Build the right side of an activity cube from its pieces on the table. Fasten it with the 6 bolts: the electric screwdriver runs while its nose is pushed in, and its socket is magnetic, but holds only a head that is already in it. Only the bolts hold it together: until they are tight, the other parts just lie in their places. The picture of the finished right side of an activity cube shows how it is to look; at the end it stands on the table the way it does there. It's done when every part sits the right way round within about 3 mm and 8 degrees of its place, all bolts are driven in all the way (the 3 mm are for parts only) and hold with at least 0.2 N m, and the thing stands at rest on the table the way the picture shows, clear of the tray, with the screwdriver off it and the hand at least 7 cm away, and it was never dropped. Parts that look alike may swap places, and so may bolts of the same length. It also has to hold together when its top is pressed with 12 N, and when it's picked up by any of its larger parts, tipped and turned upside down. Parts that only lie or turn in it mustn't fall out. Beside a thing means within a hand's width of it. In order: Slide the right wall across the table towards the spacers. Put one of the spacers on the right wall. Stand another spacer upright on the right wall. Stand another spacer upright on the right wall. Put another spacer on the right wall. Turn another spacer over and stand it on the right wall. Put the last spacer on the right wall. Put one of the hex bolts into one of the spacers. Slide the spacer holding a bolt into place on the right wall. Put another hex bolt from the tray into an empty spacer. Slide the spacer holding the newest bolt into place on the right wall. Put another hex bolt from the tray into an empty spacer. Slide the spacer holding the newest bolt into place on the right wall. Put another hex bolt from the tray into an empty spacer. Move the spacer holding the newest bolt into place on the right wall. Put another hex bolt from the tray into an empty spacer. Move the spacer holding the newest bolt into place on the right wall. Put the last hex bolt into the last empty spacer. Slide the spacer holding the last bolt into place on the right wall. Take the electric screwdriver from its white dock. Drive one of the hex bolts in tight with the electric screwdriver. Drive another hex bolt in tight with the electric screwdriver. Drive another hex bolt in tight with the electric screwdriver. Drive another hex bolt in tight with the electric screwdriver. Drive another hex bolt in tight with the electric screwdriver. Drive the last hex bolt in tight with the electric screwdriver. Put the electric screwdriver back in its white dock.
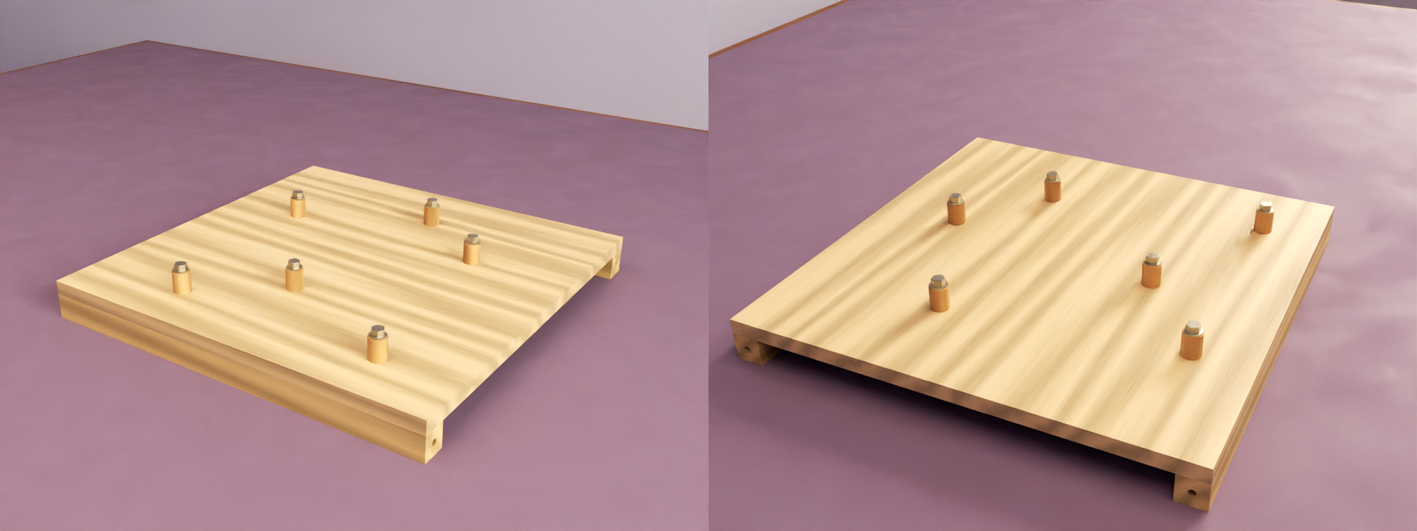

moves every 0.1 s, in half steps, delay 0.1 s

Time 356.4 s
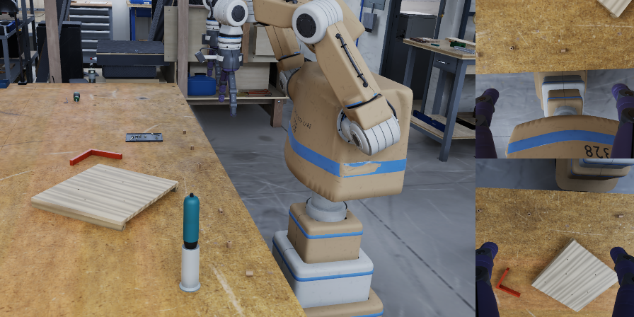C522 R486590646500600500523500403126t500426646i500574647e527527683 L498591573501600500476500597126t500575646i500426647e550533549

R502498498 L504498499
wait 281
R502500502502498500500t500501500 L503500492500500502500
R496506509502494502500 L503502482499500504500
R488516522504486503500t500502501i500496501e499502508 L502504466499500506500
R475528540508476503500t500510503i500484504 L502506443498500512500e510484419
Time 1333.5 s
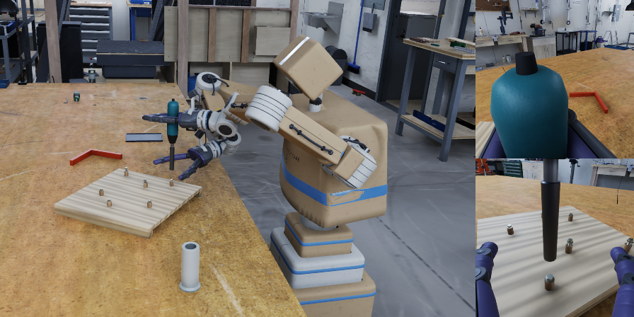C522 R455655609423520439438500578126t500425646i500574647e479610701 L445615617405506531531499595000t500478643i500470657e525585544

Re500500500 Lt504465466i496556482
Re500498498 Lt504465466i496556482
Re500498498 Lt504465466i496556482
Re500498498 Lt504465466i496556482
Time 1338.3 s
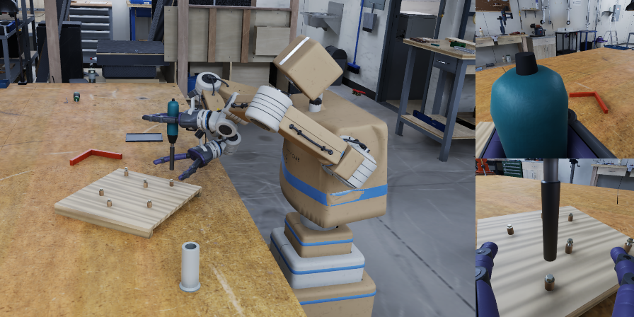C522 R455655609423520439438500578126t500425646i500574647e479610701 L445615617405506531531499595000t500478643i500470657e525585544

Re500498498 Lt504465466i496556482
Re500498500 Lt504465466i496556482
Re500500500 Lt504465466i496556482
Re500500500 Lt504465466i496556482
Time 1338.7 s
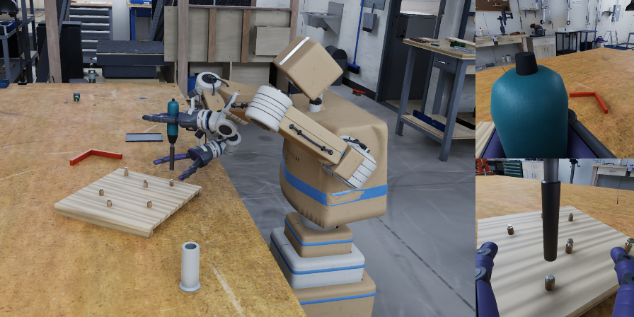C522 R455655610423520439438501578126t500425646i500574647e479610701 L445615617405506531531499595000t500478643i500470657e525585544

Re500498498 Lt504465466i496556482
Re500498498 Lt504465466i496556482
Re500500498 Lt504465466i496556482
Re500500500 Lt504465466i496556482
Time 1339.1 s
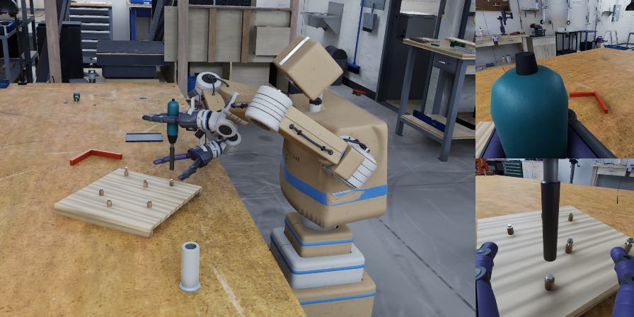C522 R455655609423520439438500578126t500425646i500574647e479610701 L445615617405506531531499595000t500478643i500470657e525585544

Re500500500 Lt504465466i496556482
Re500498500 Lt504465466i496556482
Re500498498 Lt504465466i496556482
Re500498498 Lt504465466i496556482
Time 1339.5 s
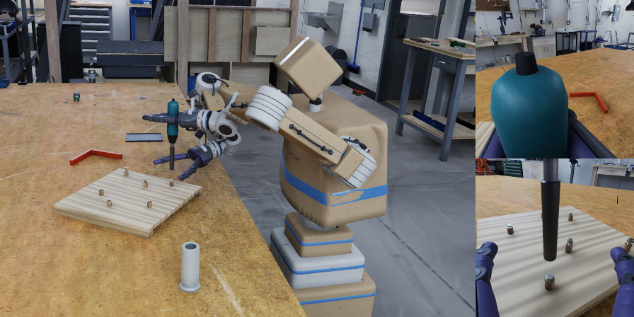C522 R455655610423520439438500578126t500425646i500574647e479610701 L445615617405506531531499595000t500478643i500470657e525585544

Re500500500 Lt504465466i496556482
Re500500500 Lt504465466i496555482
Re500500500 Lt504465466i496555482
Re500498498 Lt504465466i496555483
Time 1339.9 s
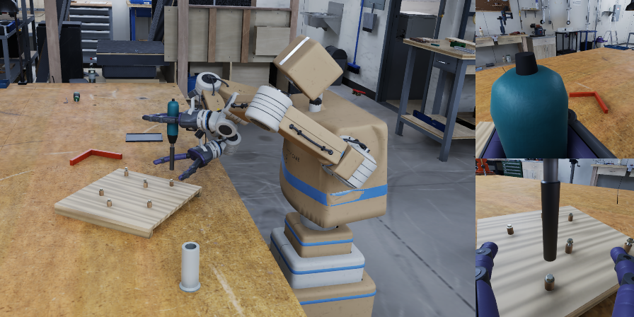C522 R455655610423520439438500578126t500425646i500574647e479610701 L445615617405506531531499595000t500478643i500470657e525585544

Re500500500 Lt504465466i496555483
Re500500500 Lt504465466i496555483
Re500500500 Lt504465466i496555483
Re500498498 Lt504466466i496556483
Re500498498 Lt504466466i496556483
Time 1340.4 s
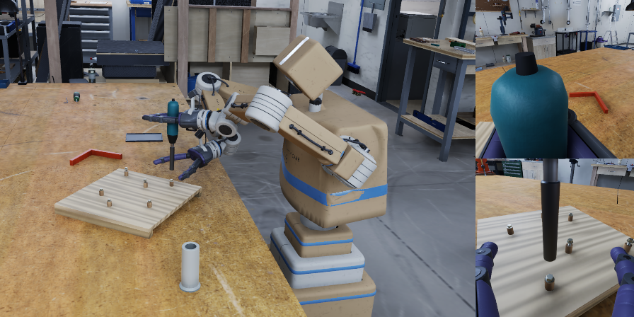C522 R455655610423520439438500578126t500425646i500574647e479610701 L445615617405506531531499595000t500477643i500470657e525585544

Re500500498 Lt504466466i496556483
Re500500500 Lt504466466i496557482
Re500500500 Lt504466467i496557482
Re500500500 Lt504466467i496557482
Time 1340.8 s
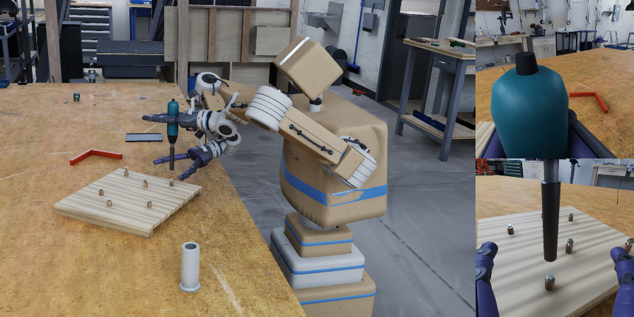C522 R455655609423520439438500578126t500425646i500574647e479610701 L445615617405506531531499595000t500477643i500469657e525585544

Re500500498 Lt504466466i496557482
Re500500498 Lt504465466i496556482
Re500498500 Lt504465467i496556482
Re500500500 Lt504466466i496556482
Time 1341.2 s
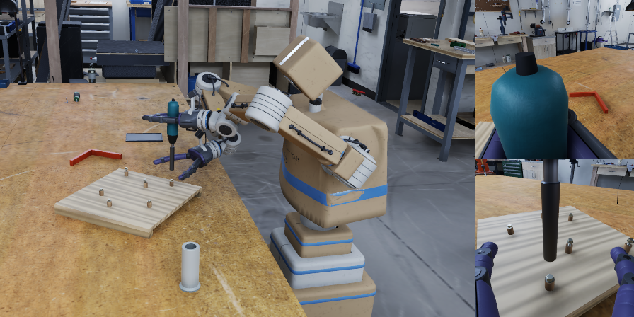C522 R455655609423520439438500578126t500425646i500574647e479610701 L445615617405506531531499595000t500478643i500470657e525585544

Re500498500 Lt504465466i496556482
Re500498498 Lt504465467i496556482
Re500498498 Lt504466466i496556482
Re500500500 Lt504465467i496556482
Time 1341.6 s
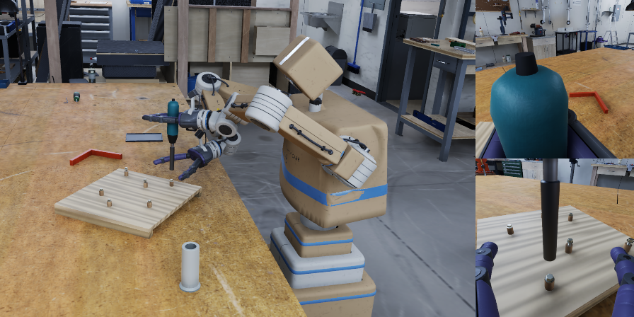C522 R455655609423520439438500578126t500425646i500574647e479610701 L445615617405506531531499595000t500478643i500470657e525585544

Re500500500 Lt504465467i496556482
Re500500500 Lt504466467i496556482
Re500498498 Lt504465467i496556482
Re500500498 Lt504465467i496556482
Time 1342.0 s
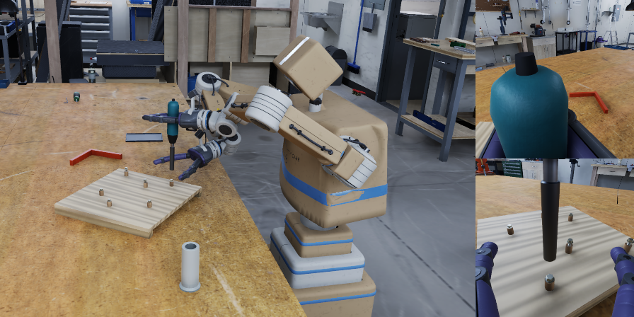C522 R455655609423520439438501578126t500425646i500574647e479610701 L445615617405506531531499595000t500478643i500470657e525585544

Re500500500 Lt504466467i496556482
Re500500500 Lt504466467i496556482
Re500500500 Lt504466467i496556482
Re500498498 Lt504466467i496556482
